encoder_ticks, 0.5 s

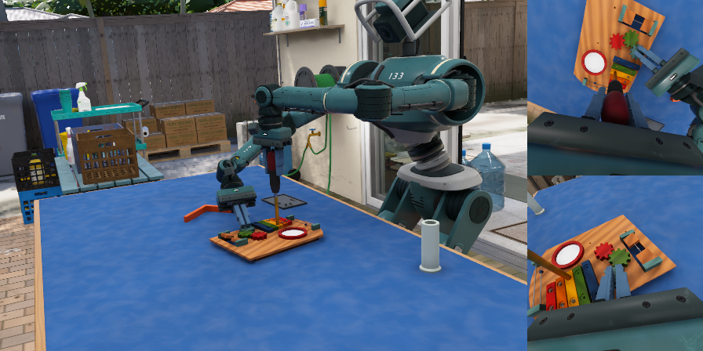R joints 68 18 -89 47 -41 50 -86, 598 -4 42, 8 82 -56, 100 -9 0, 5. L joints 92 13 -87 76 -89 93 83, 508 23 188, 0 -1 -100, 34 -94 0, 34. Torso joints 353. Base. Camera 1083 1354 520, -37 -90 -23, -92 39 -7
2822,2250,1037,2584,1578,2617,1070,5,3090,2201,1054,2916,1038,3107,2992,34,353,0,0,2048

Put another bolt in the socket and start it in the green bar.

2851,2299,1025,2650,1565,2618,1113,8,3122,2200,1073,2909,1062,3140,2989,0,353,0,0,2048
